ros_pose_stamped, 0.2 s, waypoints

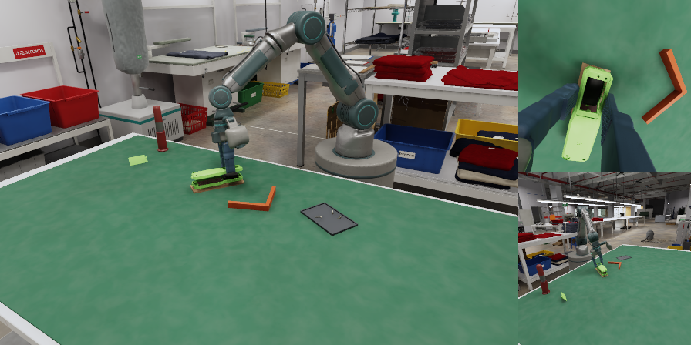R 513 -297 61, 13 19 -97, 60 77 23, 41. Base. Camera 1449 382 588, -78 -47 -43, -50 86 -2
pose: {position: {x: 0.5132, y: -0.2966, z: 0.0607}, orientation: {x: 0.322, y: 0.940, z: 0.111, w: 0.033}}
gripper: {position: 0.0413}
base: {forward: 0.0000, left: 0.0000, turn_left: 0.000}

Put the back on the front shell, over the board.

pose: {position: {x: 0.5122, y: -0.2983, z: 0.0542}, orientation: {x: 0.322, y: 0.940, z: 0.111, w: 0.032}}
gripper: {position: 0.0377}
